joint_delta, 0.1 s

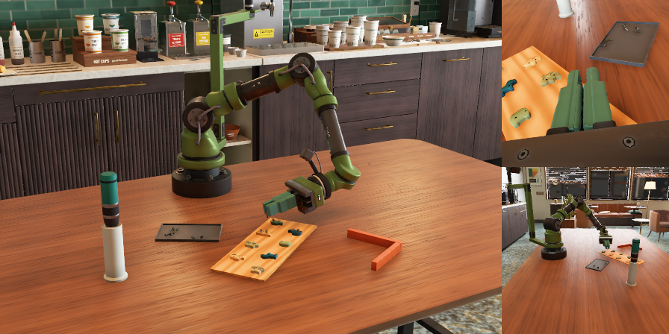R joints -15 62 -36 99 -59 89 -67, 272 -244 61, -69 -69 -22, -71 70 1, 6. Camera 664 -1599 605, -29 91 -30, 95 31 0

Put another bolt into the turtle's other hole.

R524523509408546632431494
